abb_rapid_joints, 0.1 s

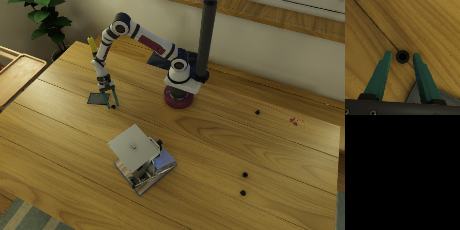R joints 70 48 103 19 55 23, 217 -302 24, 32 33 -89, 70 -71 -1, 36. Camera 768 315 1054, -51 -23 -83, -41 91 -1
MoveAbsJ [70.2,47.8,103.0,19.5,54.8,23.2], vmax, fine, tool0;
g_MoveTo 35.7;

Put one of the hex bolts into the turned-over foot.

MoveAbsJ [70.2,47.2,103.2,19.1,55.3,23.4], vmax, fine, tool0;
